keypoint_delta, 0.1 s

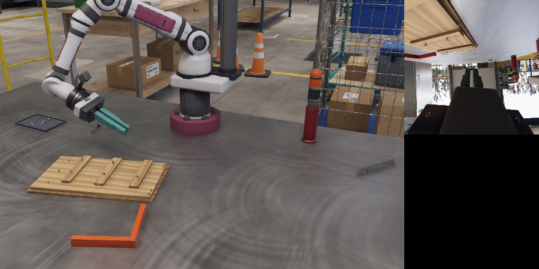R -218 451 1042, 83 41 -38, 47 -15 87, 6. Camera 1318, 0 41 91, 100 1 0

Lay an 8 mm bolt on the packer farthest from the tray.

R531524469513469499505476490
